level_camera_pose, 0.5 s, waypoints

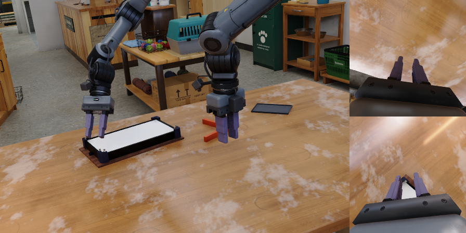R -304 479 1204, -14 79 -59, -99 -5 16, 33. L 100 431 986, 1 100 0, 79 0 62, 28. Base. Camera 583, -3 35 94, 100 10 0
R424620551486579441401495516033 L525608497501600500579500562028 B500500500

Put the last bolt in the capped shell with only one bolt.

R424619550466583456426505567033 L525608496
